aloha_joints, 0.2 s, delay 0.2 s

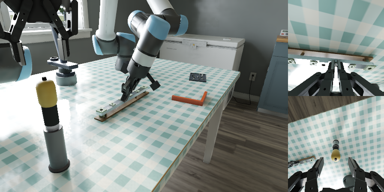R joints -14 -8 108 100 90 1, 508 -393 277, -1 0 -100, -26 -97 0, 63. L joints 32 30 96 108 73 -139, 423 -48 55, -39 -10 -92, 21 -98 1, 6. Camera 843 -585 342, -49 78 -39, 84 54 3
[0.561, 0.517, 1.675, 1.892, 1.279, -2.420, 0.07, -0.242, -0.136, 1.879, 1.737, 1.572, 0.023, 0.73]

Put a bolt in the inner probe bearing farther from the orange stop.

[0.561, 0.514, 1.683, 1.898, 1.279, -2.419, 0.00, -0.241, -0.135, 1.878, 1.736, 1.572, 0.024, 0.73]
